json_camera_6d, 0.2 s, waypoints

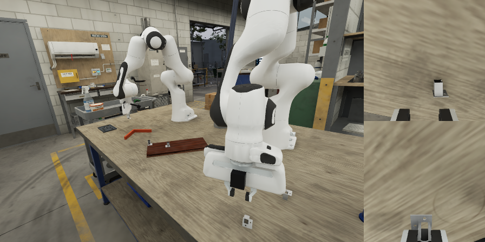R -426 -41 1370, 7 95 30, 14 29 -95, 12. L 155 195 462, 1 98 20, 88 9 -47, 30. Camera 1168, -7 -95 -30
{"right": {"position": [-0.426, -0.041, 1.370], "rotation": [0.989, -0.102, 0.110, 0.135, 0.287, -0.948], "gripper": 0.012}, "left": {"position": [0.155, 0.195, 0.462], "rotation": [0.478, -0.180, 0.860, 0.879, 0.087, -0.470], "gripper": 0.030}}

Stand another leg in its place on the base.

{"right": {"position": [-0.404, -0.028, 1.318], "rotation": [0.988, -0.106, 0.114, 0.140, 0.285, -0.948], "gripper": 0.008}, "left": {"position": [0.156, 0.195, 0.462], "rotation": [0.477, -0.179, 0.860, 0.879, 0.086, -0.470], "gripper": 0.030}}
